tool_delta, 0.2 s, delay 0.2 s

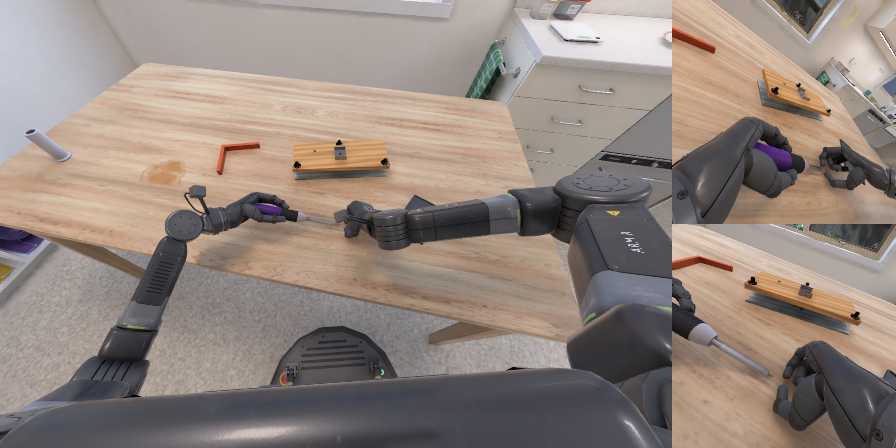R 32 559 342, -37 93 3, 3 -1 100, 3, tips 18 34 107, 18 60 108, 7 43 74, -10 40 66, -21 39 60. L -141 497 348, 94 33 -9, -3 -18 -98, 23, tips 15 -26 124, 23 -64 125, 6 -64 125, -10 -43 56, -22 -42 51. Base. Head -3 53. Camera 558, 0 85 53, 100 -1 0

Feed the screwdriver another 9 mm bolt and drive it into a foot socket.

R499500491500500500501t500500500i499501500m500500499r500500500l500500500 L510501495501498501485t503476492i499510497m500509497r500500500l500500500 B500500500
